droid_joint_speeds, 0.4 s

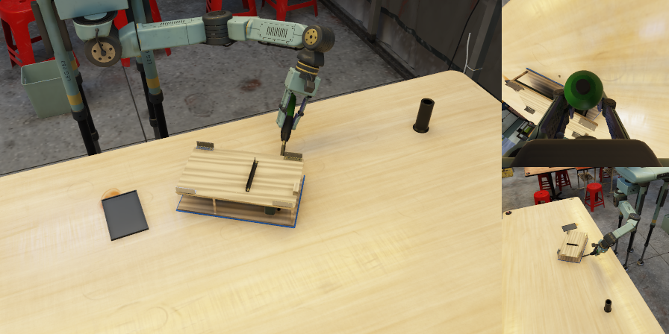R joints -85 91 77 57 67 101 37, 642 446 846, 21 -44 -87, 29 88 -37, 30. Torso joints 559. Base. Camera 1669 -11 1713, -69 23 -68, 34 94 -3

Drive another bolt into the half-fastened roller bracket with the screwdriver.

[0.05, 0.02, 0.01, -0.09, -0.02, 0.05, -0.05, 0.99, 0.000, 0.000, 0.000, 0.000]
